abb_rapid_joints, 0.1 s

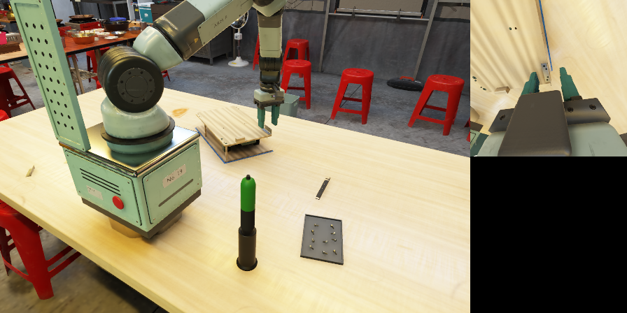R joints 29 55 29 98 -40 38 -36, 502 -107 100, 0 0 -100, 85 -53 0, 44. Camera -430 -567 579, 72 46 -51, 54 -84 -1
MoveAbsJ [29.0,55.2,28.8,97.7,-40.0,37.6,-36.0], vmax, fine, tool0;
g_MoveTo 44.0;

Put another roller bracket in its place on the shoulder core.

MoveAbsJ [29.6,53.6,29.8,98.0,-39.0,39.1,-36.7], vmax, fine, tool0;
